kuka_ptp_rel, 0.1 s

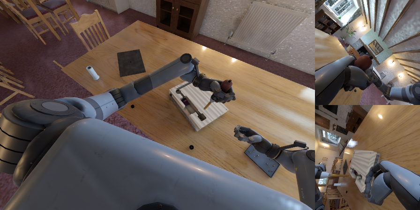R joints -27 43 14 108 116 -73 32, 365 -287 121, -17 99 1, 80 14 -58, 0, tips 17 40 108, 24 50 109, 6 44 73, -13 40 64. L joints 34 20 -37 99 122 -67 21, 374 -149 305, -90 -43 3, -43 90 -2, 0, tips 38 -58 105, 24 -36 71, 6 -35 70, -12 -32 65. Torso joints 673. Base. Head 21 62. Camera 111 23 648, 43 17 -88, 36 -93 0

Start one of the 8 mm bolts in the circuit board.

L: PTP_REL {A1 -0.72, A2 1.43, A3 1.66, A4 -0.68, A5 1.27, A6 -2.39, A7 -0.90}
